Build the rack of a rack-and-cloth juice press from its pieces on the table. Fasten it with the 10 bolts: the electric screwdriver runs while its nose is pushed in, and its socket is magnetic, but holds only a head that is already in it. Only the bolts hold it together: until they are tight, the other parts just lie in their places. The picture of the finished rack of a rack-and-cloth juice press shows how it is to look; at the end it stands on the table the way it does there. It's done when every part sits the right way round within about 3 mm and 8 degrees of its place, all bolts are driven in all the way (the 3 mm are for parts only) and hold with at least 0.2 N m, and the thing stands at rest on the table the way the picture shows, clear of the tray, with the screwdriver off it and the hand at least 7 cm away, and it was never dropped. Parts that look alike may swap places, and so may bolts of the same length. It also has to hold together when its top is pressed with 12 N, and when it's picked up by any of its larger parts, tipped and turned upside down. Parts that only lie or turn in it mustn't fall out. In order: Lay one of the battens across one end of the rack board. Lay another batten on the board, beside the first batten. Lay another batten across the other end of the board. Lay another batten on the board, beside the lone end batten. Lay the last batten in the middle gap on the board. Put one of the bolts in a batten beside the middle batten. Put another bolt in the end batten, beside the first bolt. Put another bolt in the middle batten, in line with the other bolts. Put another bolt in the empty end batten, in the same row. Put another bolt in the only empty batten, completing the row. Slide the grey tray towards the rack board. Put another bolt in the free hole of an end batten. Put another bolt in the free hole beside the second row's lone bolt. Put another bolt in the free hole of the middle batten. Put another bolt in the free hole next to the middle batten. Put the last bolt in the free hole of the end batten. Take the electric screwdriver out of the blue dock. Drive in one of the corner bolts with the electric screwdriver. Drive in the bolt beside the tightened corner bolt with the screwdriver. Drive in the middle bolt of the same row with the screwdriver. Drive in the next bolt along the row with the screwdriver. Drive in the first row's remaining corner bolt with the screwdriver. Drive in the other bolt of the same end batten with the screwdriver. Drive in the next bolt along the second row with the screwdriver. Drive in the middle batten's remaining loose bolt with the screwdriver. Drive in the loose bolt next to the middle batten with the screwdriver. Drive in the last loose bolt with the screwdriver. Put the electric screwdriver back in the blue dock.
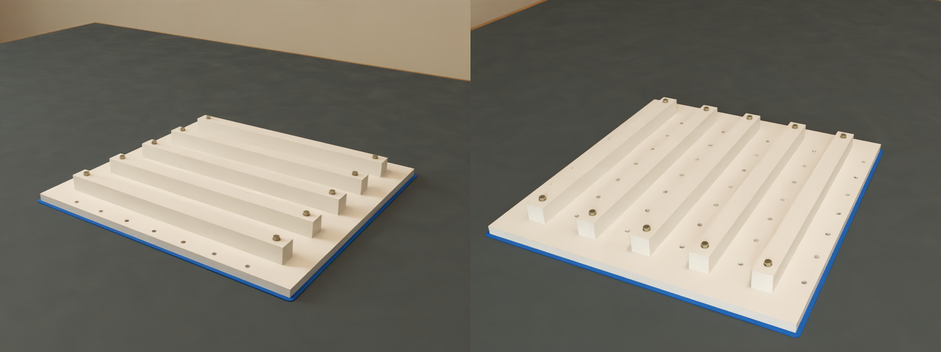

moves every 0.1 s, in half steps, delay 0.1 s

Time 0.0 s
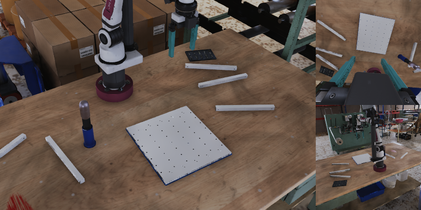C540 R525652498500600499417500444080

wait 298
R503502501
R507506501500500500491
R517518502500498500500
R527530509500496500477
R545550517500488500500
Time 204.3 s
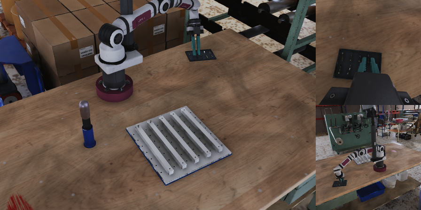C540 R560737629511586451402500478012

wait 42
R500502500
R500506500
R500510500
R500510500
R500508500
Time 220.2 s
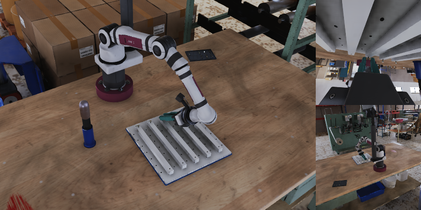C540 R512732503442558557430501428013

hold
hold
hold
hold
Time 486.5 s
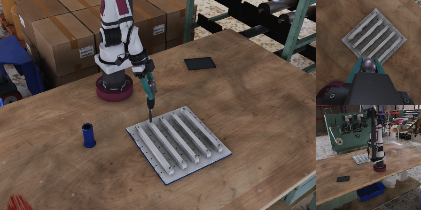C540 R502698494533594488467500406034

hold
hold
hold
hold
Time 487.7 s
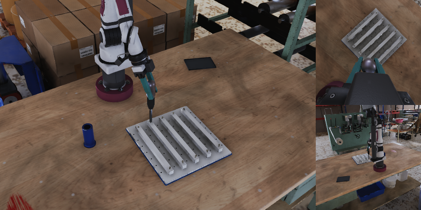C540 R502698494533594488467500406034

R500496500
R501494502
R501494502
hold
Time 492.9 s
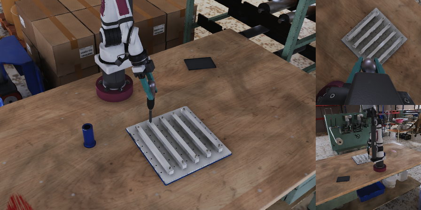C540 R502698494533594489467500406034

hold
R500506500
hold
hold
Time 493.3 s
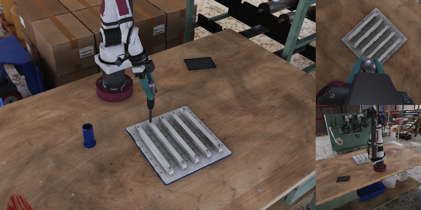C540 R502698494533594489467501406034

R501506502
hold
hold
hold
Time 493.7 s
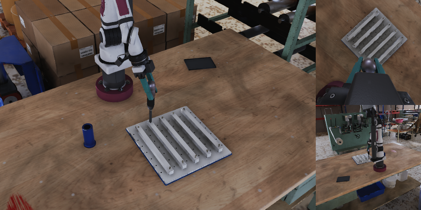C540 R502698494533594489467500406034

hold
hold
hold
hold
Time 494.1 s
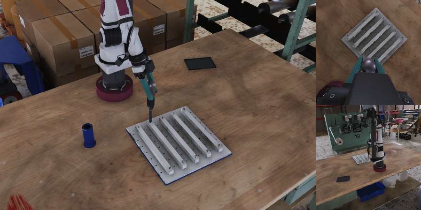C540 R502698494533594489467500406034

hold
hold
hold
hold
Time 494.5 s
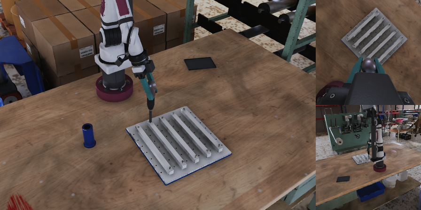C540 R502698494533594489467500406034

hold
hold
hold
hold
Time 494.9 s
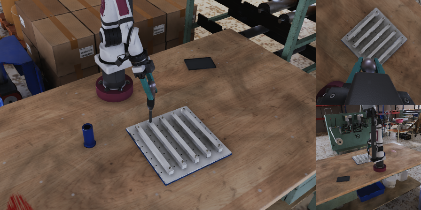C540 R502698494533594489467500406034

R500506500
hold
R500506500
hold
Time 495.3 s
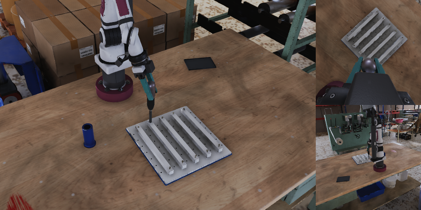C540 R502699494533594489467500406034

R500506500
hold
hold
hold
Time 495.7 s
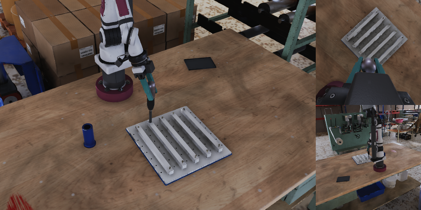C540 R502699494533594489467500406034

hold
R500506500
hold
hold
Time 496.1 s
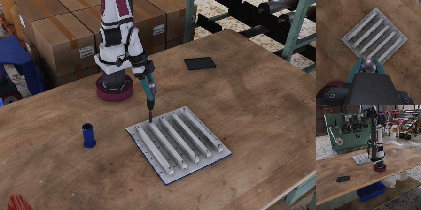C540 R502699494533594489467500406034

hold
hold
R500506500
hold
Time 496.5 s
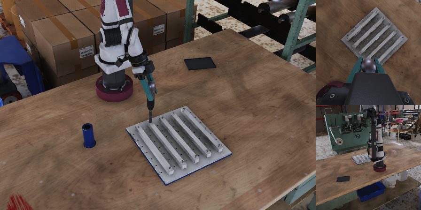C540 R502699494533594489467500406034

hold
hold
hold
hold
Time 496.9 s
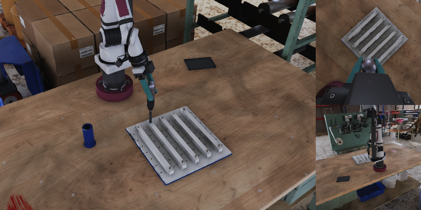C540 R502699494533594489467500406034

R500506500
hold
hold
hold
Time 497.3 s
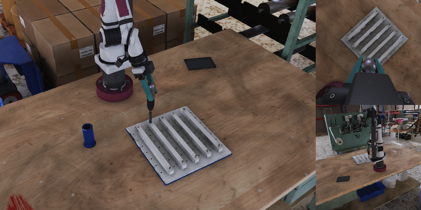C540 R502699494533594489467501406034

R501506502
hold
R500506500
hold
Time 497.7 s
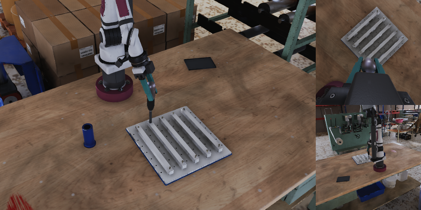C540 R502699495533594489468500405034

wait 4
R500506500
hold
hold
hold
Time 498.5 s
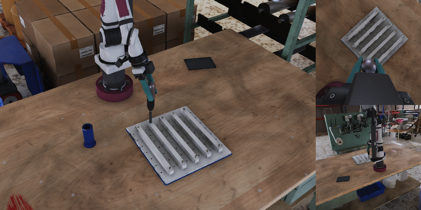C540 R502699494533594489467500406034

hold
hold
hold
hold
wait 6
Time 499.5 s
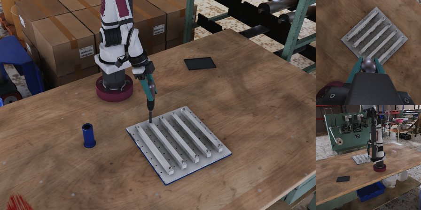C540 R502699494533594489467501406034

hold
hold
hold
hold
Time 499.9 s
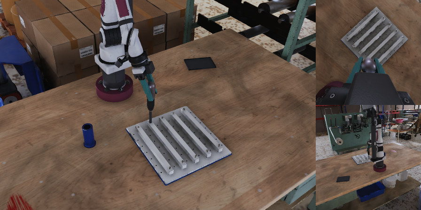C540 R502699494533594489467501406034

hold
hold
hold
hold
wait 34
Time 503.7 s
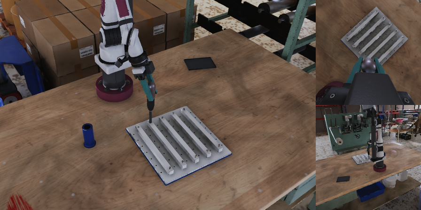C540 R502699494533594489467501406034

hold
hold
hold
hold
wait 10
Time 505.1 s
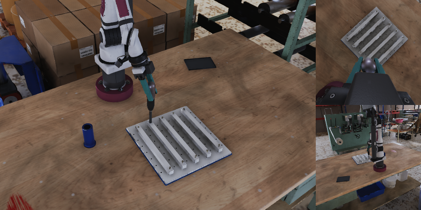C540 R502700494533594489467501406034

hold
hold
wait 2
R500502500
R500494500
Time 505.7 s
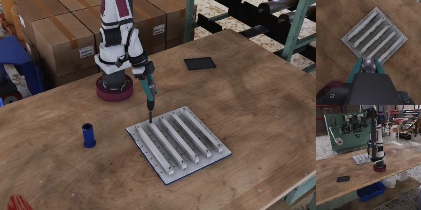C540 R502699494533594489467501406034

R500482500
R506470503
R518456509
R532462517
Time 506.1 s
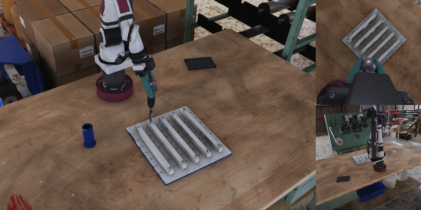C540 R503695495533594489467500406034

R550478526
R552494527
R541498522
R523500513
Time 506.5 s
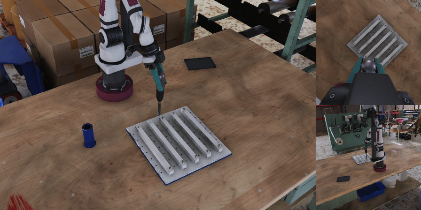C540 R512691500532594488467500406034

R513500507
hold
R501500502
hold
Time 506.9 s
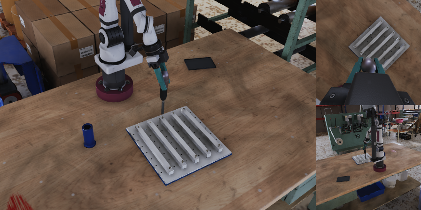C540 R514692501533594489467500406034

hold
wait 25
R500504500
R502510499
R502514499
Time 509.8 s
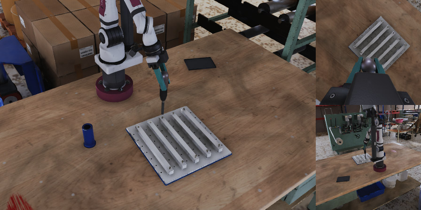C540 R514693501533594489467500406034

R500514500
R498512501
R500508500
R500506500
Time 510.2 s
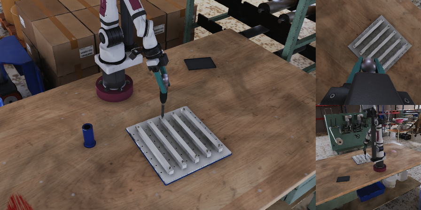C540 R515695501533594489467500406034

R500504500
R500502500
R500500500
hold
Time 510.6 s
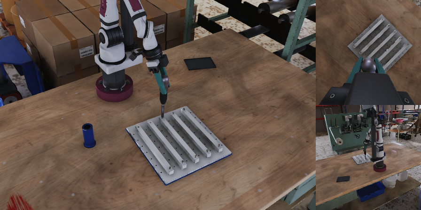C540 R515696501533594489467500406034

hold
hold
hold
hold
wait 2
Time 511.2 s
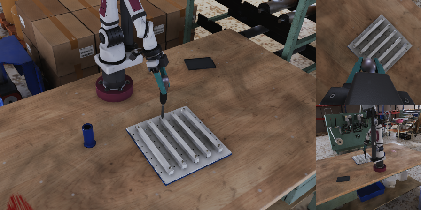C540 R515696501533594489467500406034

R500502500
R498504501
hold
R498506501
R498508501
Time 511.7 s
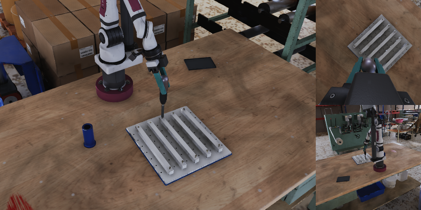C540 R514697501533594489467500406034

R498510501
R498510501
R501508502
R500508500
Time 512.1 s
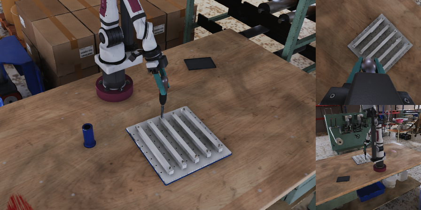C540 R514698501533594489467500406034

R500510500
hold
hold
hold
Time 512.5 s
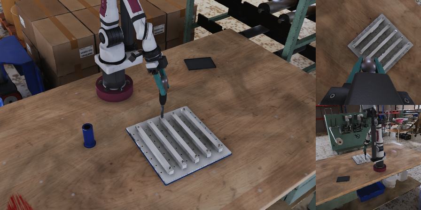C540 R514698501533594489467500406034

hold
hold
hold
hold
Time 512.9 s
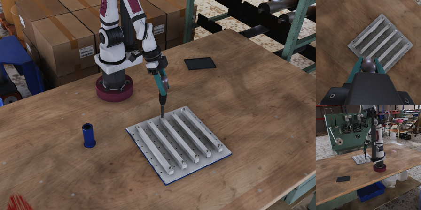C540 R514698501533594489467501406034

hold
hold
hold
hold
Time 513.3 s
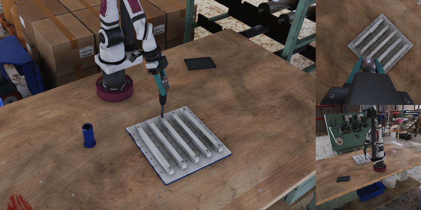C540 R514698501533594489467500406034

hold
hold
hold
hold
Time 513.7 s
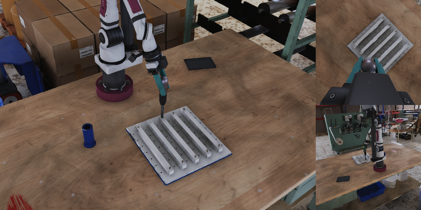C540 R514698501533594489467500406034

hold
hold
hold
hold
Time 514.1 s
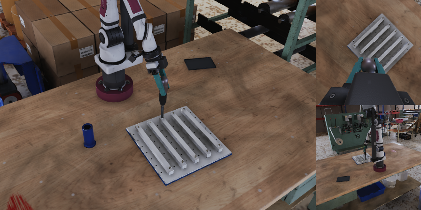C540 R514698501533594489467500406034

hold
hold
hold
hold
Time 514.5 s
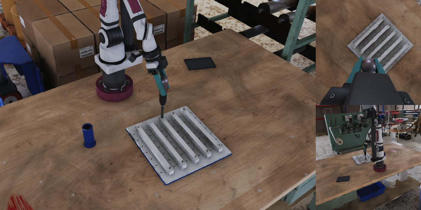C540 R514698501533594489467500406034

R500506500
hold
hold
hold
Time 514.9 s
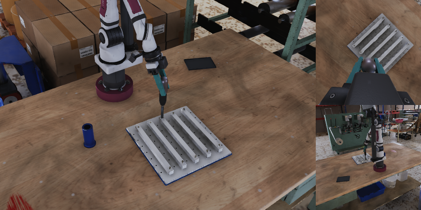C540 R514698501533594489467500406034

R500506500
hold
hold
hold
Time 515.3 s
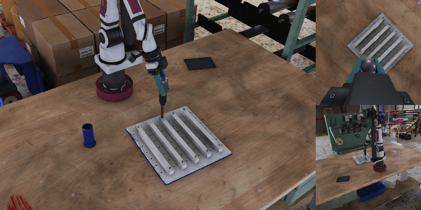C540 R514699501533594489467500406034

hold
R500506500
hold
hold
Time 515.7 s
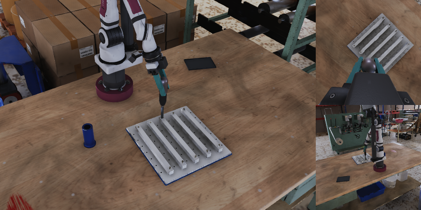C540 R514699501533594489467501406034

hold
hold
R500506500
hold
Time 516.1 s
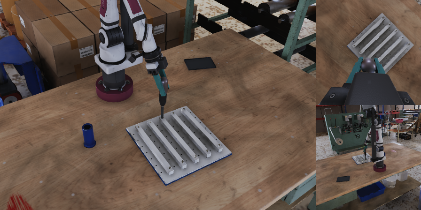C540 R514699501533594489467501406034

hold
hold
hold
hold
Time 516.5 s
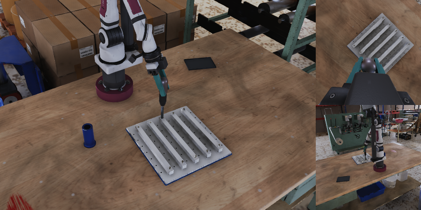C540 R514699501533594489467501406034

R500506500
hold
hold
hold
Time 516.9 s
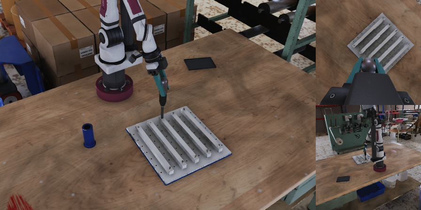C540 R514699501533594489467501406034

hold
R500506500
hold
hold
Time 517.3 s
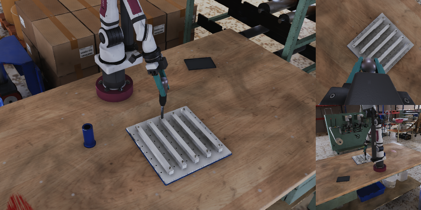C540 R514699501533594489467501406034

hold
hold
R500506500
hold
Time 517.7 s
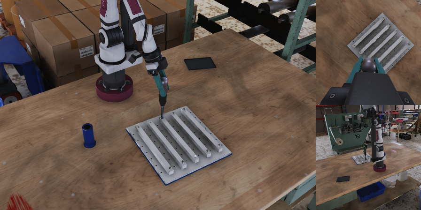C540 R514699501533594489468500405034

hold
hold
R500506500
hold
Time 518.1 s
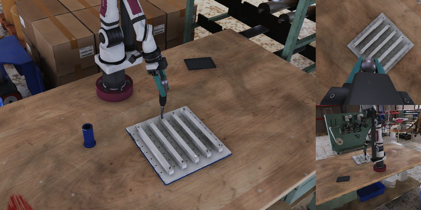C540 R514699501533594489467501406034

hold
hold
hold
hold
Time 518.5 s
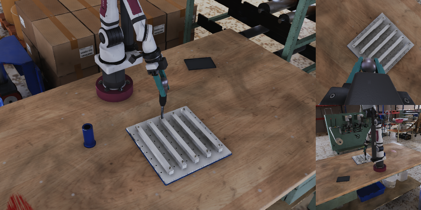C540 R514699501533594489467501406034

R500508500
hold
hold
hold
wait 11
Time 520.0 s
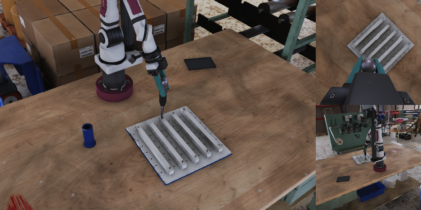C540 R514699501533594489467501406034

hold
hold
hold
hold
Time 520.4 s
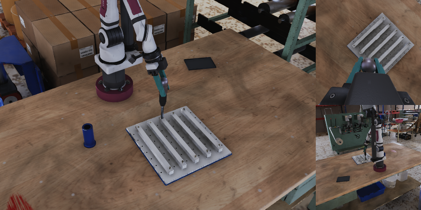C540 R514699501533594489467501406034

hold
hold
hold
hold
